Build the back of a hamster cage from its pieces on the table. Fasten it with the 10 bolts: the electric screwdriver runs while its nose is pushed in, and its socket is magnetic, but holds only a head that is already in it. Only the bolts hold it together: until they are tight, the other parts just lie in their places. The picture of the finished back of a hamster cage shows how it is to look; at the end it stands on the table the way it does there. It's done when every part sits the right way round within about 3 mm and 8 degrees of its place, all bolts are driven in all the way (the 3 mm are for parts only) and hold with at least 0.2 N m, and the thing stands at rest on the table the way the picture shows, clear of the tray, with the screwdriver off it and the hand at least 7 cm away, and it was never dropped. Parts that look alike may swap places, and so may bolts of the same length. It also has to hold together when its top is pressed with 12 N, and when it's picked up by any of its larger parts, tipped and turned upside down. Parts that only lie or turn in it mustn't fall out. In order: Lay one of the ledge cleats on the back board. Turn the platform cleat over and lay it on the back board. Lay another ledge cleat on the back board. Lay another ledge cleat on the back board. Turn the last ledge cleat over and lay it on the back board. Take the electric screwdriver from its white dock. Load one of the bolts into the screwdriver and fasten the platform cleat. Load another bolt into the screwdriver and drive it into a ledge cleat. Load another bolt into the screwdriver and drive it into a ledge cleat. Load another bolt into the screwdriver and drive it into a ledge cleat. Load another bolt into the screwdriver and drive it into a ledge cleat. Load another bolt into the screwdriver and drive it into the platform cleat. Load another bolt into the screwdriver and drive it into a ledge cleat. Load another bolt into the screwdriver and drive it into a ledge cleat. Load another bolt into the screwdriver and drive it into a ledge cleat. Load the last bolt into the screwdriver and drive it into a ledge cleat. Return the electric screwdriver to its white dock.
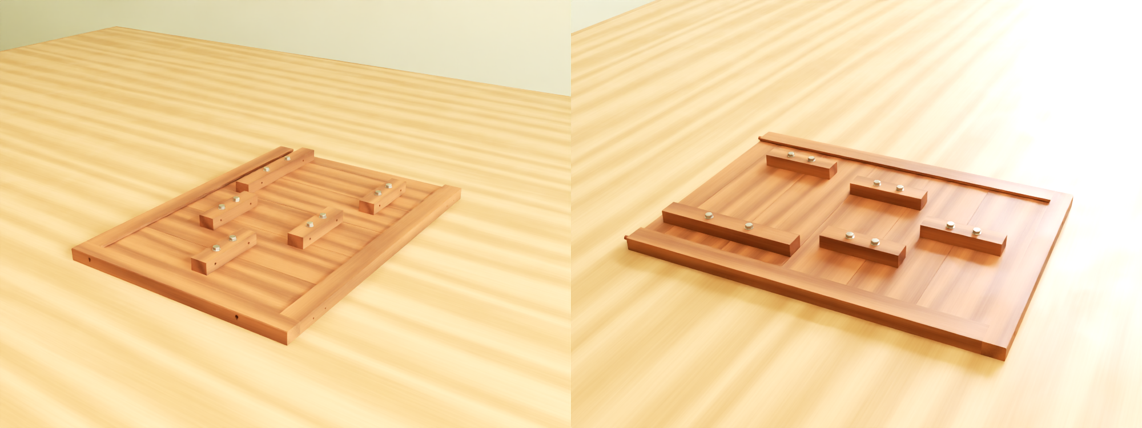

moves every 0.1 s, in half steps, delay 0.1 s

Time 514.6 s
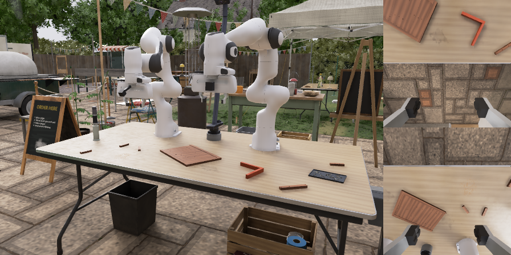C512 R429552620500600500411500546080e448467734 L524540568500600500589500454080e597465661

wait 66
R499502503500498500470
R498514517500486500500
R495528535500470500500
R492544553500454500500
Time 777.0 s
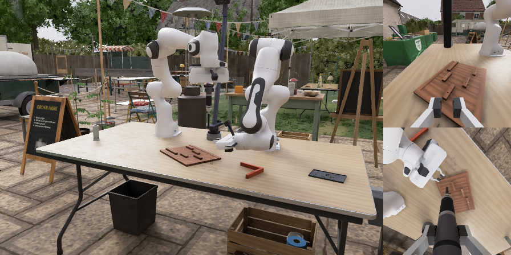C512 R520533622501600500402501478030e457472724 L531596616412511546546500589016e601480632

R399516549501506502500 L549496474
R399510549501506502500 L535496480
R401508553501506502500 L516496491
R399508554501506502500 L505498497
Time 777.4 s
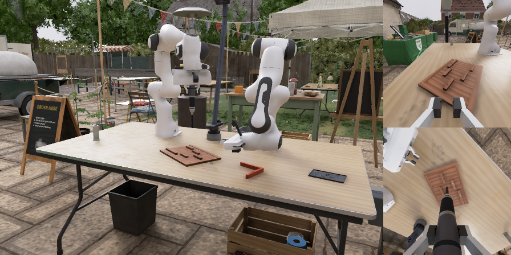C512 R496536634501600500402501482030e462463749 L541595611412511546546500589016e605480631

R398508555501506502500
R398506555
R399506554501506502500e535502561
R404508549
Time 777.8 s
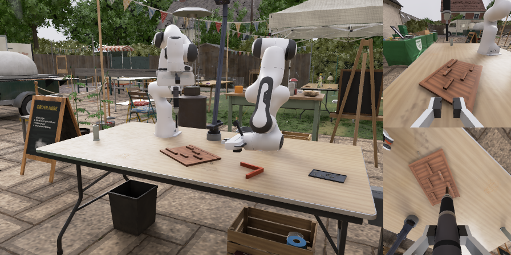C512 R475539645501600500401501485030e469462764 L541595611412511546546500589016e605480631

R412506544501504502500
R423502538501504502500
R443498529499504503500
R462500518
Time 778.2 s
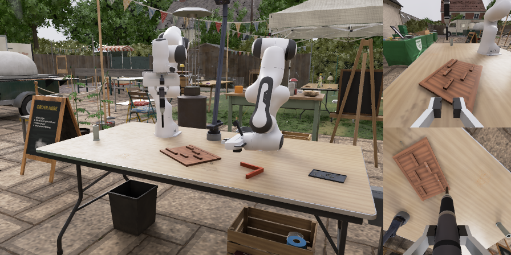C512 R459540653501600500401501488030e472463770 L541595611412511546546500589016e605480631

R483500507
hold
R500498500
hold
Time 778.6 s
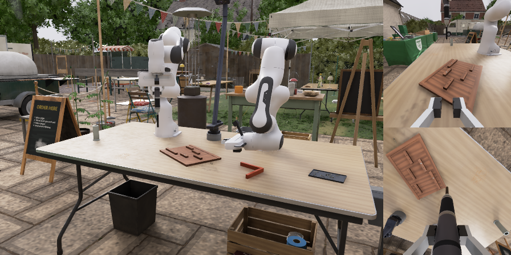C512 R454540656500600500401500489030e472463772 L541595611412511546546500589016e605480631

hold
hold
L500502500493500500505
L496504500479502496500
L491504501464506493500
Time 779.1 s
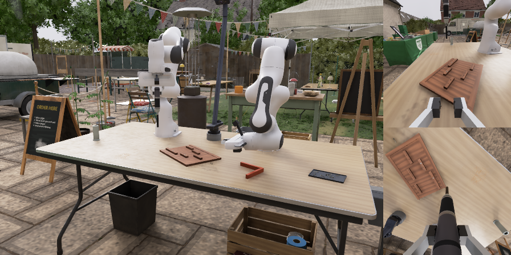C512 R453540655500600500401500489030e472463772 L541596611412515545546505588021e605478633

L488506503452510489497
L486508504445512488500
L483508503442516488500
L485508502443520485500
